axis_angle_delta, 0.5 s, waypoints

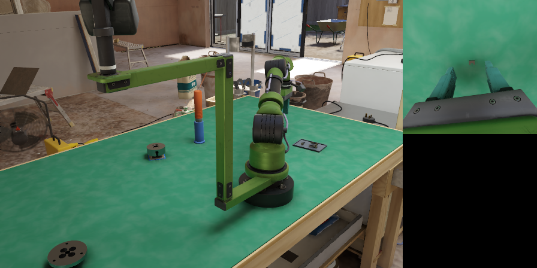R 308 -510 73, 0 0 -100, -24 97 0, 60. Camera -605 806 596, 69 -62 -37, -67 -74 -3

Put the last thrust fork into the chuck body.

position: -0.2 0.3 -1.6; rotation: 0.00 0.00 -1.00 7.2
